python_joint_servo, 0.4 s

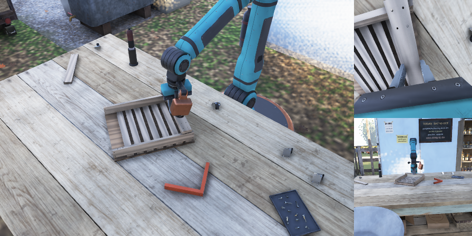R joints 3 -13 126 0 66 -65, 494 -26 70, 0 0 -100, -88 48 0, 37. Base. Camera 1161 638 889, -52 -52 -68, -70 72 -1
arm.servo_j([0.060, -0.228, 2.205, 0.002, 1.159, -1.134])
arm.gripper.move(0.037)
base.move(0.000, 0.000, 0.000)

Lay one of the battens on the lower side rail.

arm.servo_j([0.061, -0.224, 2.209, 0.002, 1.152, -1.135])
arm.gripper.move(0.000)
